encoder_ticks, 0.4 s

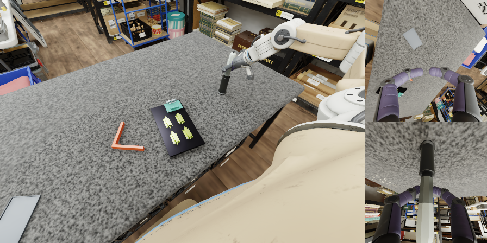R joints 62 84 -69 87 -42 -13 12, 472 -622 147, 63 -16 -76, 26 97 0, 20, tips 0 -18 146, 0 19 145. L joints 162 42 -129 100 -85 34 -14, 401 366 429, 34 0 -94, 82 49 30, 10, tips 0 14 130, 0 -13 131. Torso joints 477. Base. Head -37 52. Camera 82 -47 580, 49 -37 -79, -60 -80 0
2755,3006,1266,3038,1567,1904,2182,20,0,-18,146,0,19,145,3893,2529,586,3182,1086,2440,1887,10,0,14,130,0,-13,131,477,0,0,2048,1627,2639

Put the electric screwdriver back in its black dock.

2755,3006,1267,3038,1564,1902,2181,5,0,15,127,0,-27,114,3893,2528,586,3181,1086,2440,1887,10,0,14,130,0,-13,131,477,0,0,2048,1627,2639
